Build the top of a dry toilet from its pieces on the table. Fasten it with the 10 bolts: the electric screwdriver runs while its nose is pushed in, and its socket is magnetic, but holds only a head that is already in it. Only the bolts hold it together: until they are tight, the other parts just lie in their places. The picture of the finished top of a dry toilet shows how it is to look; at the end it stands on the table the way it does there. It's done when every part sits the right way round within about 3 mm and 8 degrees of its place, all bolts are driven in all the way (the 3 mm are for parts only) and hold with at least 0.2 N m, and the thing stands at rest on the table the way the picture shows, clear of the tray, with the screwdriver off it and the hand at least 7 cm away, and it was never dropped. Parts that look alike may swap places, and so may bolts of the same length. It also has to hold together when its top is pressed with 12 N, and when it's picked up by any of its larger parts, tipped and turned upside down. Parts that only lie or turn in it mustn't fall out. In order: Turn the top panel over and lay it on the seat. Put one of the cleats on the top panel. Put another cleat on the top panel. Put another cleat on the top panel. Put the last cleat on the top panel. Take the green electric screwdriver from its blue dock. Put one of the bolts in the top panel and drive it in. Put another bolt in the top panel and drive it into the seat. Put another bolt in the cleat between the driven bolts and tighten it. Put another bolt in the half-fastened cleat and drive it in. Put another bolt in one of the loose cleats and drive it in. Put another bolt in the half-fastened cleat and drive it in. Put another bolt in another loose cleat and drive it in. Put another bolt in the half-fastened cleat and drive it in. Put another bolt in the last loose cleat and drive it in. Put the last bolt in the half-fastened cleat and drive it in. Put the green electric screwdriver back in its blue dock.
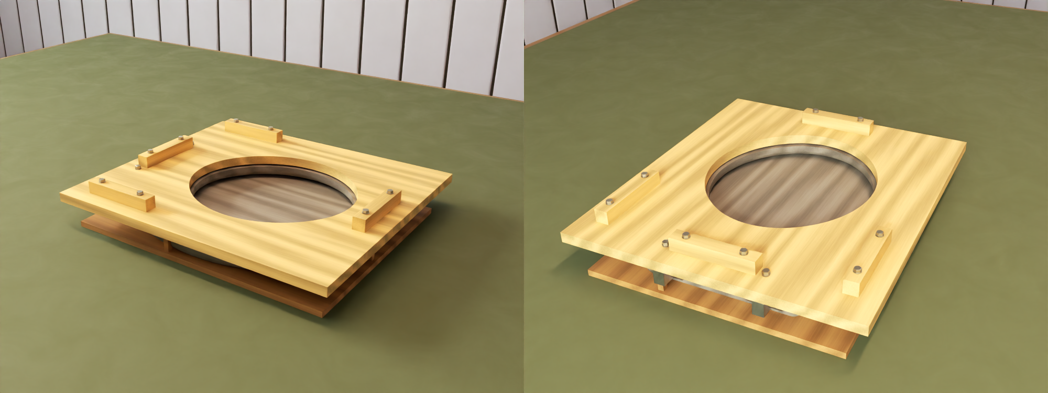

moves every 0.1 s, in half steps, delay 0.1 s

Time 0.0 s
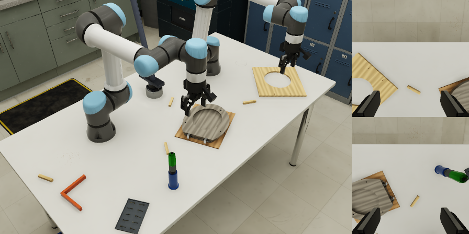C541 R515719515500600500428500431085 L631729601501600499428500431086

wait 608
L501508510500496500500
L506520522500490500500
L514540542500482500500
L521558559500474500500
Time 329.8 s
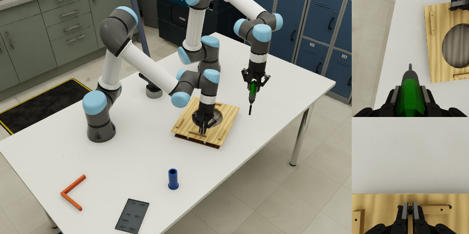C541 R525783552486596474408497540019 L585735573499600499415500552030

hold
hold
hold
hold
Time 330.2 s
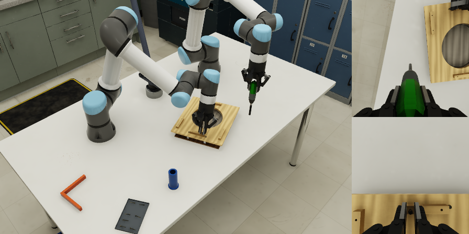C541 R525783552486595474409497540011 L585735573499600499415500552030

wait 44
R500498500
R499488502
R499478502500498500500
R496472503497494501500
R489474503493488501495
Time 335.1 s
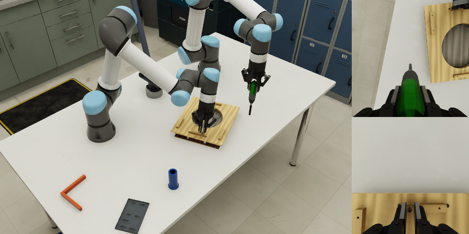C541 R525780552486595473408498539011 L585735573499600499415500552030

R486486506489478499500
R483498507487472500500
R482504508484468500500
R483504507484468500500 L496498498
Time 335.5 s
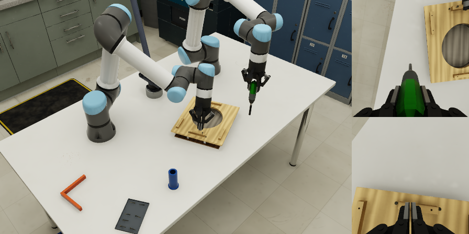C541 R522777553492593464403500523002 L585735573499600499415500552030

R483504507485468499500 L484498496
R485506508485470499500 L465498490
R484506509485470499500 L439498483
R485504510485468499500 L417498473
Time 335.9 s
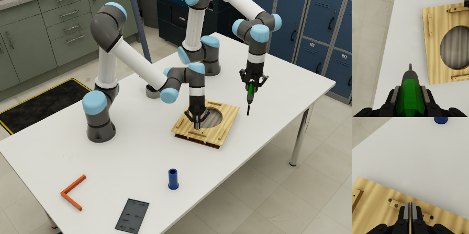C541 R518778555502588452400502499002 L580735571500600499415500552030

R485502508485468499500 L404496467
R486504506484470500500 L399494464
R486506506485472499500 L399496464
R487510507487474500500 L399500464
